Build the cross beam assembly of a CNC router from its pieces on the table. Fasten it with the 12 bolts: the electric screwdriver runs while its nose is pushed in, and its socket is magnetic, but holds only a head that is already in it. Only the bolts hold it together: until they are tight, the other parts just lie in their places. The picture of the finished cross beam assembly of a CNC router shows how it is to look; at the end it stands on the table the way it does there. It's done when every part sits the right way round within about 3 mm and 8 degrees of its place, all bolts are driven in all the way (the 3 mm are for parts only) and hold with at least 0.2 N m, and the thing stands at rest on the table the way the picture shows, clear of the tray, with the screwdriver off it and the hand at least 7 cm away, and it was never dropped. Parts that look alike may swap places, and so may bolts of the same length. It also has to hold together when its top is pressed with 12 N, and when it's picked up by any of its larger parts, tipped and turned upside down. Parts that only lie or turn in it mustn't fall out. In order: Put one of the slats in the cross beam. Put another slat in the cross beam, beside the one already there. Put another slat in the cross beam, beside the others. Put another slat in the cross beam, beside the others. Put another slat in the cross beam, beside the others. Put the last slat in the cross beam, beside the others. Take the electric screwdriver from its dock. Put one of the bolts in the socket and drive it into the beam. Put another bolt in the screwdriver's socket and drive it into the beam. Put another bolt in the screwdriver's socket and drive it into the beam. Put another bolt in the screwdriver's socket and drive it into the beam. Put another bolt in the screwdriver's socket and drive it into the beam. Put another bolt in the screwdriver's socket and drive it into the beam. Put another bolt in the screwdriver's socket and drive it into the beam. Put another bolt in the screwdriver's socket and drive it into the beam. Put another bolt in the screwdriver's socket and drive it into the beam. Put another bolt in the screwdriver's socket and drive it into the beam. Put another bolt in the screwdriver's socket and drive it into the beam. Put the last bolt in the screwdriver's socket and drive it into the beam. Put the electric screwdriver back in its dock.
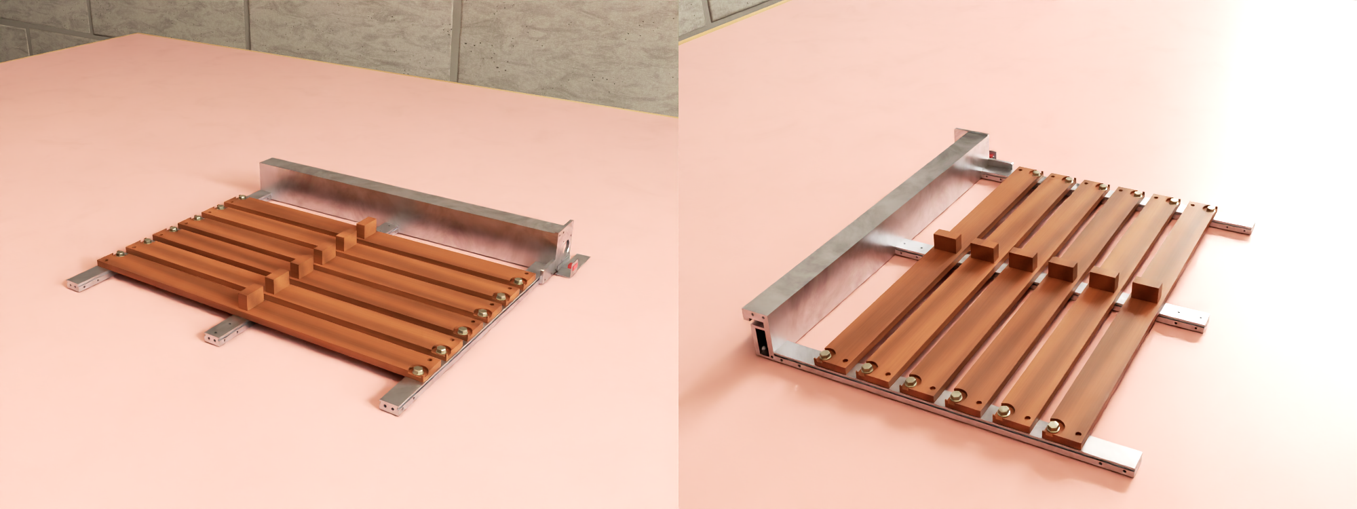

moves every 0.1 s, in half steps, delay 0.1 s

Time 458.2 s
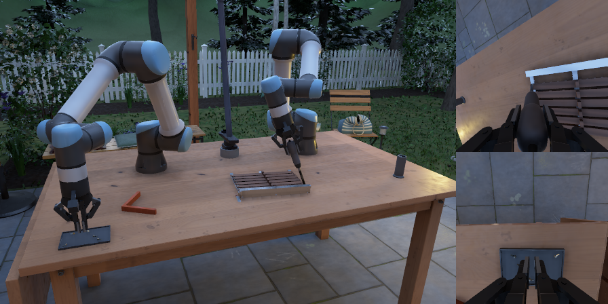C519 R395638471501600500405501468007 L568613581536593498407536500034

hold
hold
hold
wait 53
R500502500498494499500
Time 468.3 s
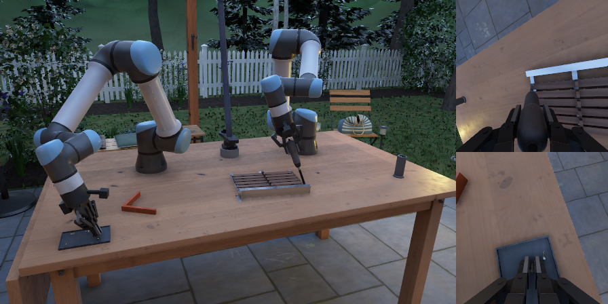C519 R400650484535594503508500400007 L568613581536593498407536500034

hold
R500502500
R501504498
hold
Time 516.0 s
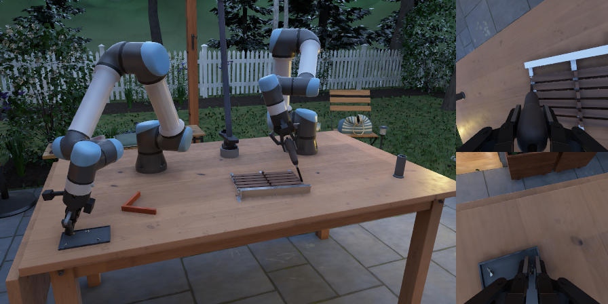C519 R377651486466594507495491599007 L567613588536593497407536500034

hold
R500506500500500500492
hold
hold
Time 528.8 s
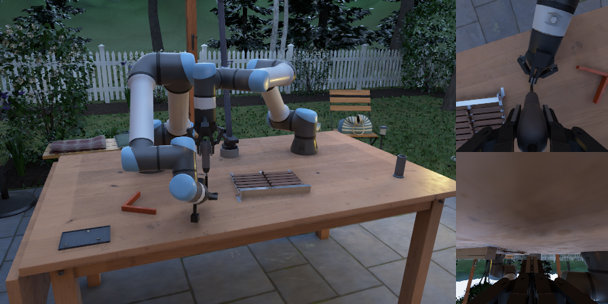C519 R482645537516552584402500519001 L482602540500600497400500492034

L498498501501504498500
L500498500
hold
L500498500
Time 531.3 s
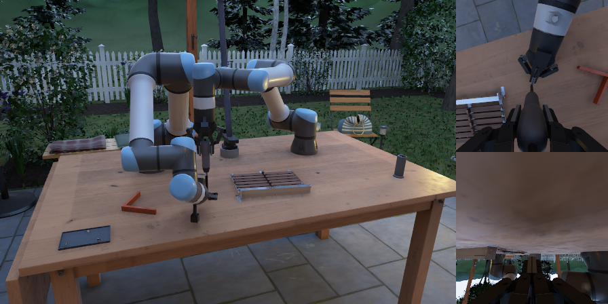C519 R482645537516552584402500519003 L482602541501600498400501493034

hold
hold
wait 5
L500496500
L500492500
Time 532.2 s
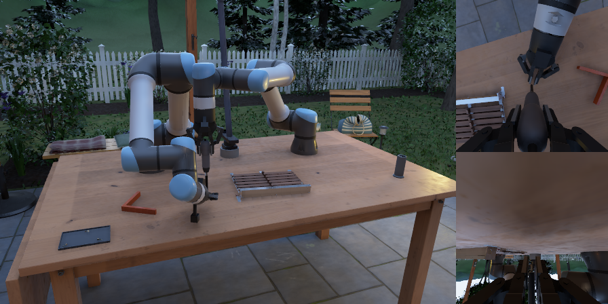C519 R482645537516552584402500519011 L482602541501600497400501493034

R499500498 L503486503
R498500493 L514480508
R494500486498502499500 L529474517
R482498476493506502500 L548476528
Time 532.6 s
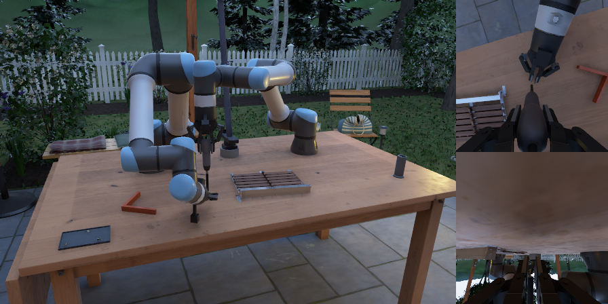C519 R482645536516552584402500519011 L484600542501600497400501493034

R468496466489512503500 L564484537500502500500
R446496457481520507500 L581494544
R424496453474528509500 L590500551
R407494455467536513500 L595502552501502498500
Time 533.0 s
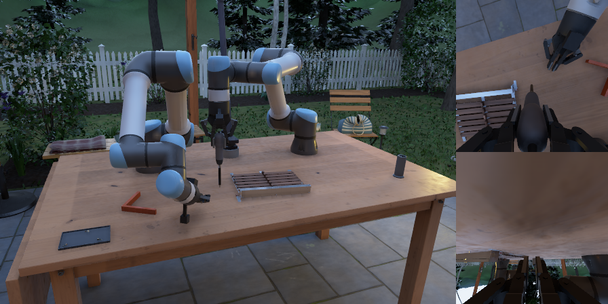C519 R474645529522559578404499528011 L497597549501600497400501494034

R400496457463540519500 L593504552
R396496456462542524500 L597504553501502498500
R395496453465542527500 L599504553500502500500
R396494456466542530500 L599504555502502501500
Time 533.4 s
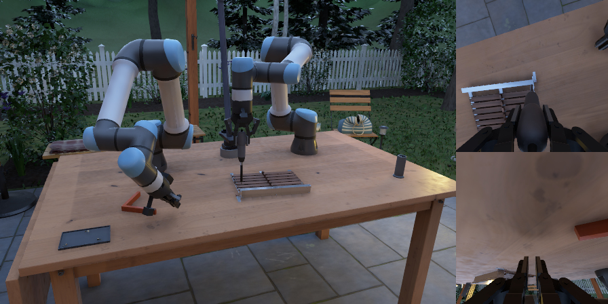C519 R453644519532579553416498554011 L518598560501600497400501495034

R398494458470544533503 L599504555502502499500
R399494461472544538500 L597502555501502498500
R401494459474544538497 L597502555501502498500
R404494458478542540500 L595502554501502498500
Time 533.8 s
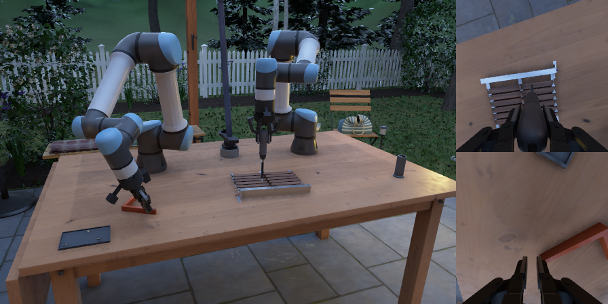C519 R431643510524594525439495579014 L539600573500600497400500497034

R400496457483544543500 L593502552501502498500
R400498457487544544500 L595502552
R406498458489544545500 L599502555501502498500
R410500458492542543500 L590506551
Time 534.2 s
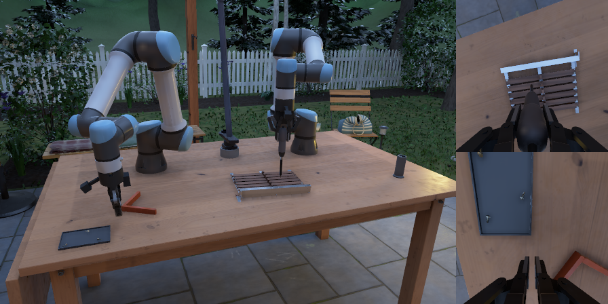C519 R409642501501600509470492595008 L560601584500600497400500498034

R417502457497540541500 L578512541
R429508463500534535500 L560518532502502499500
R448510472500526529500 L538520521
R468512482501516519500 L520518510
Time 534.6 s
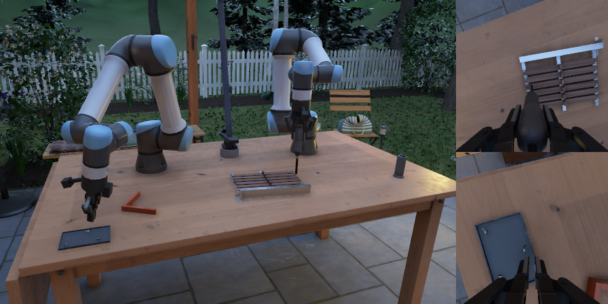C519 R391642493476596510502490599008 L577604594500600497400500500034

R484510491501508511500 L510514503
R495506496 L504506501
hold
R502502501
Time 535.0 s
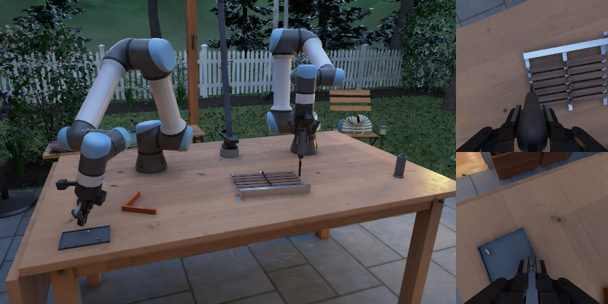C519 R386644490468594513511490599008 L580607596500600497400500500034

hold
hold
hold
hold
hold
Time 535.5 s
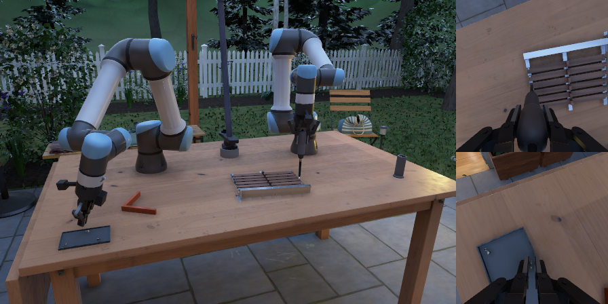C519 R387644490468594513511490599008 L580607596500600497400500500034

hold
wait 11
L500500500
L500504500
L501508498
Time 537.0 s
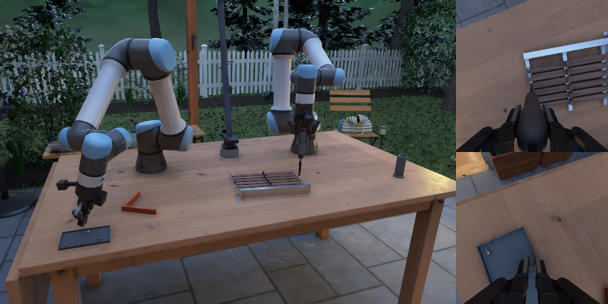C519 R387644490468594513511490599008 L580607596500600497400500500034

L501508498
L502506501
L500502500
L500502500
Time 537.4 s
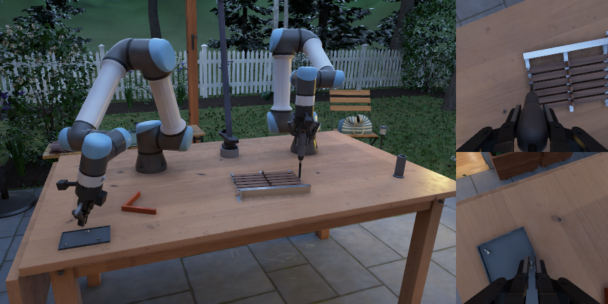C519 R387644490468594513511490599008 L580609595500600497400500500034

hold
L500500500
L500500500
hold
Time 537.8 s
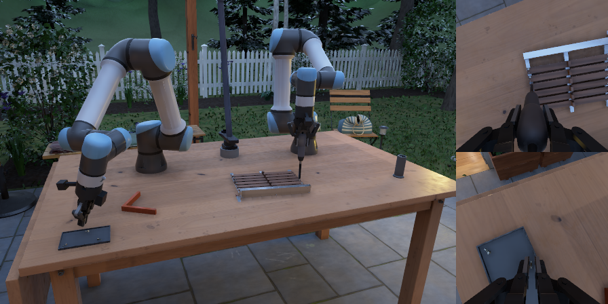C519 R387644490468594513511490599008 L580610595500600497400500500034

L502500501
L502500501
L502502501
L500502500
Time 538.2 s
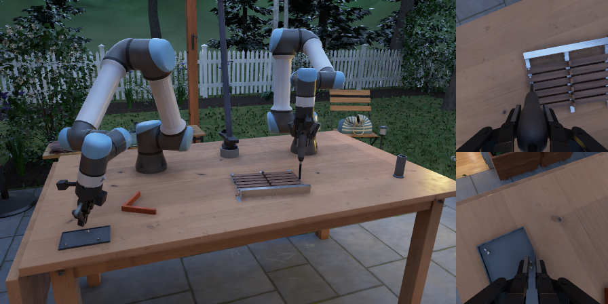C519 R387644490468594513511490599008 L580610596500600497400500500034

L500502500
L500502500
L500502500
L500502500
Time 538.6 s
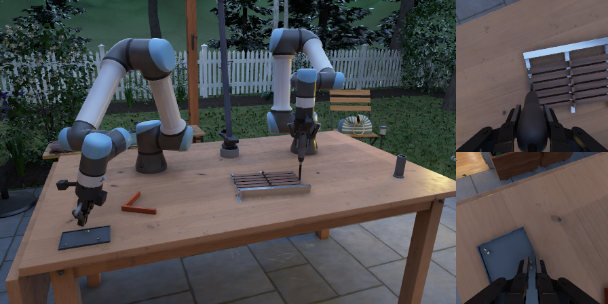C519 R387644490468594513511490599008 L580611596500600497400500500034

L500498500
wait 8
L499500502
L499502504
L497502503
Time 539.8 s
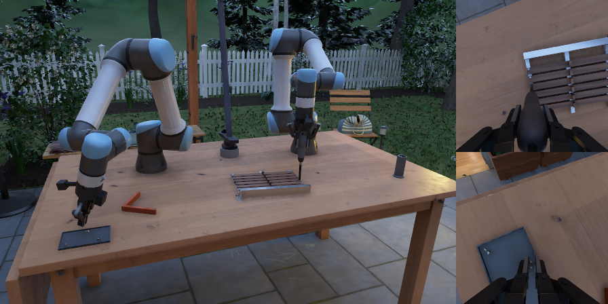C519 R387644490468594513511490599008 L580611596500600497400500500034

L496502501
L497502497
L499502496
L503502497
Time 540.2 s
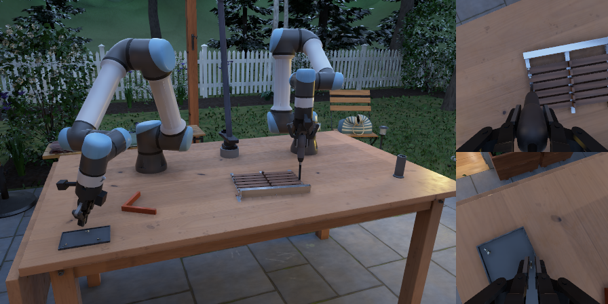C519 R387644490468594513511490599008 L580611595501600497400501500034

hold
L504500501
hold
L501500502
